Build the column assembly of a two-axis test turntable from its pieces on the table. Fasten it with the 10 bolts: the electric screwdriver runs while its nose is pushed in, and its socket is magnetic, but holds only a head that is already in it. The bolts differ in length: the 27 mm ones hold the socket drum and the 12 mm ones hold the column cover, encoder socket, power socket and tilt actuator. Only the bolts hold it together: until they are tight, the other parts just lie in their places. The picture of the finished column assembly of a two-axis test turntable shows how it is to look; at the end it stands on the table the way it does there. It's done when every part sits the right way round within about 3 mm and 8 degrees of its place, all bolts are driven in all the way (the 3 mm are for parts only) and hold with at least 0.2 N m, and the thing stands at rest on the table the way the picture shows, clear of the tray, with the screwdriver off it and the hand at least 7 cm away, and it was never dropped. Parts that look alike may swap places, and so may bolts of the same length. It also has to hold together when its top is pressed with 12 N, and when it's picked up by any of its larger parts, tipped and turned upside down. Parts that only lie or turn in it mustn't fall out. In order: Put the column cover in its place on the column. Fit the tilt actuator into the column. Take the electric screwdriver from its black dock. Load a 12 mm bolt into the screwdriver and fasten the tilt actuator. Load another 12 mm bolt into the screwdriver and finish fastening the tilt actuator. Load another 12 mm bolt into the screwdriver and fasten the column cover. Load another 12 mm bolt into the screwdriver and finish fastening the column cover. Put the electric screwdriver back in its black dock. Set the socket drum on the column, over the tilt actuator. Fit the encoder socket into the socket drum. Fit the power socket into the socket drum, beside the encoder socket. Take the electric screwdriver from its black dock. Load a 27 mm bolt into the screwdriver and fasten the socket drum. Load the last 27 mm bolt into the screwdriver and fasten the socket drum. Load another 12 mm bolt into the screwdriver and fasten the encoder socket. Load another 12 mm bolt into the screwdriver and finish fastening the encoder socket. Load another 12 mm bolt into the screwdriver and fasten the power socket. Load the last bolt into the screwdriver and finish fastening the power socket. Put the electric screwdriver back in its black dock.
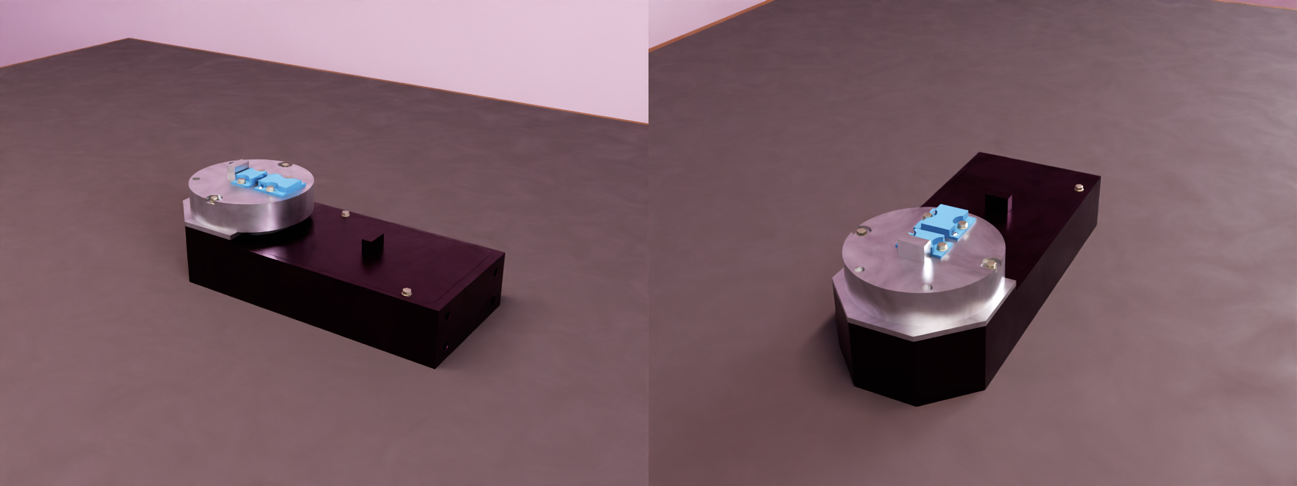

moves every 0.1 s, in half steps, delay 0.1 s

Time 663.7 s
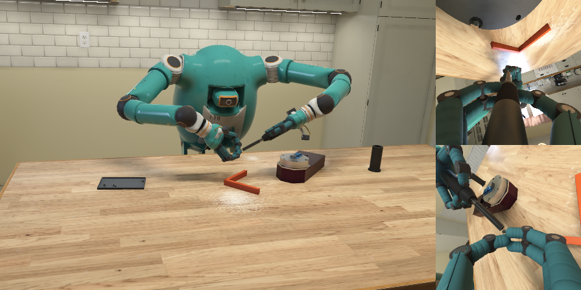C516 R526607604579557521473564428000t500495629i512504630m488504630e425578642 L551592609415547478506466406019t500520629i512483630m488485630e633552689

L498498500500500498500
L496494499501500496500
L492488498502500492500
L488484499503500484500
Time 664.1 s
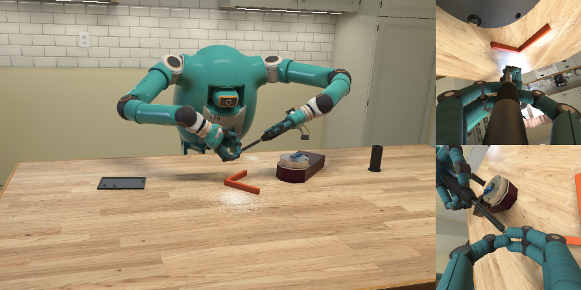C516 R526607604579557521473564428000t500495629i512504630m488504630e425578642 L550592609415548478505466406019t500520629i512483630m488485630e632551688

L484478497507500477500
L480474496510500472500
L480474496515496468500
L481476494511498468500
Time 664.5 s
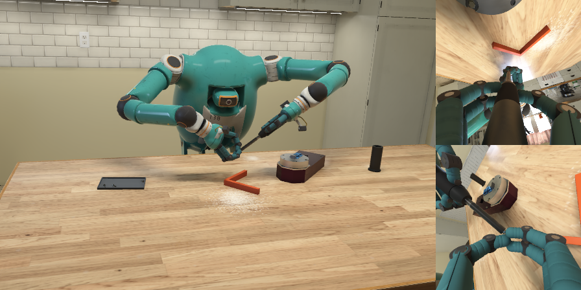C516 R526607604579557521473564428000t500495629i512504630m488504630e424578642 L547588608424562481500470405019t500520629i512483630m488485630e628540684

L481478494499510467500e455440472
L481482494496512471500
L484486497507496477500
R500500502 L490492498511488486500
